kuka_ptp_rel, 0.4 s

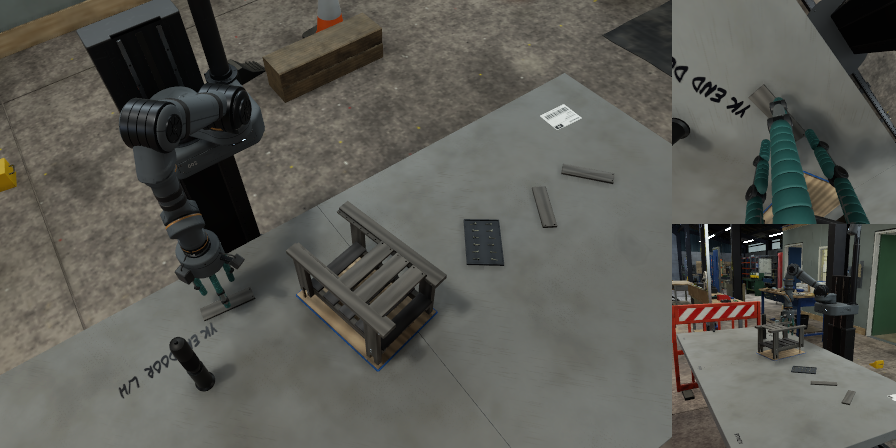R joints -33 80 48 132 49 1 -4, 381 -112 64, 1 1 -100, -100 5 -1, 72. Torso joints 809. Base. Camera 1176 -146 1242, -54 26 -80, 53 84 -8

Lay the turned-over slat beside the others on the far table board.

PTP_REL {A1 -0.87, A2 0.53, A3 0.72, A4 -0.46, A5 1.93, A6 -0.44, A7 2.04}
